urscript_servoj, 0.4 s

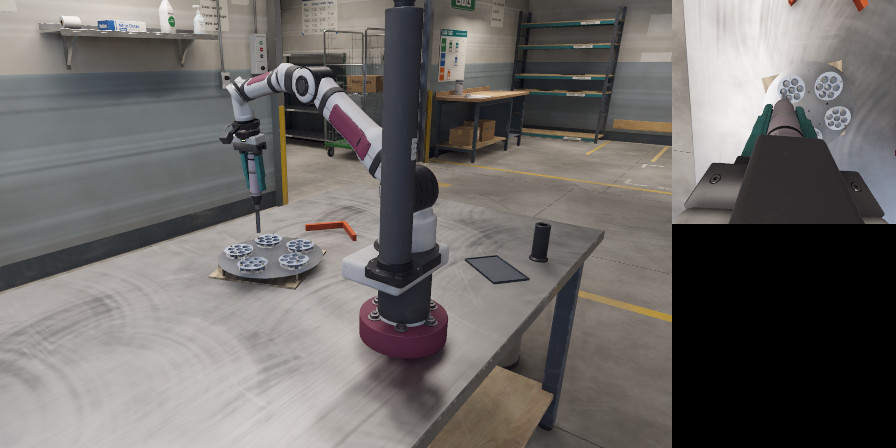R joints 7 50 51 -35 92 51, 529 -98 195, 2 -13 -99, -99 -11 0, 32. Camera -425 704 510, 61 -72 -33, -77 -64 -1
servoj([0.1252, 0.8692, 0.8969, -0.6088, 1.6053, 0.8880])
rq_move(152)

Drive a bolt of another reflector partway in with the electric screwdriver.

servoj([0.1212, 0.8980, 0.8415, -0.6451, 1.6743, 1.0201])
rq_move(252)
